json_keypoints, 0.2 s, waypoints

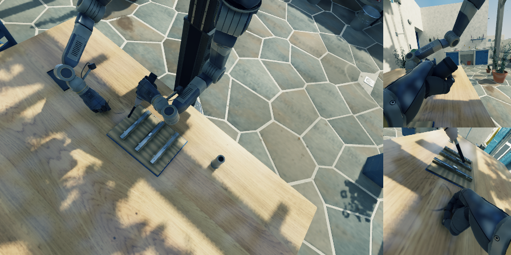R 447 -119 -6, -21 1 -98, 3 100 1, 0, tips 18 39 104, 19 55 106, 7 43 69, -10 41 61, -21 40 55. L 266 -9 136, -47 -63 -62, -31 77 -55, 0, tips 36 -64 102, 19 -35 71, 5 -35 72, -9 -30 68, -21 -29 66. Base. Camera 663 430 907, -42 -15 -89, -63 76 17
{"right": {"points": [472.3, -121.1, 110.9, 447.0, -129.5, -6.5, 447.6, -109.5, -6.4], "thumb": [18.1, 38.7, 104.2], "index": [19.1, 55.3, 105.9], "middle": [6.8, 43.4, 68.7], "ring": [-9.7, 41.2, 61.5], "little": [-21.3, 39.9, 55.5]}, "left": {"points": [322.7, 66.5, 209.6, 262.7, -1.2, 130.2, 269.0, -16.7, 141.2], "thumb": [35.8, -64.2, 102.3], "index": [19.5, -35.1, 71.4], "middle": [5.4, -35.0, 71.8], "ring": [-8.8, -29.9, 67.5], "little": [-20.7, -29.0, 66.2]}, "base": [0.0, 0.0, 0.000]}

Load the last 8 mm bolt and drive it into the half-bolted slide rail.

{"right": {"points": [468.3, -121.4, 108.1, 442.6, -130.0, -9.2, 443.2, -110.0, -9.1], "thumb": [18.1, 37.8, 105.7], "index": [19.0, 55.4, 106.7], "middle": [6.8, 43.5, 69.0], "ring": [-9.7, 41.3, 61.1], "little": [-21.1, 39.9, 55.6]}, "left": {"points": [322.7, 66.4, 211.1, 263.3, -1.0, 130.9, 269.4, -16.5, 141.9], "thumb": [34.5, -73.7, 96.2], "index": [20.6, -45.5, 54.9], "middle": [5.7, -42.8, 50.5], "ring": [-9.8, -41.9, 49.6], "little": [-21.3, -38.7, 44.5]}}
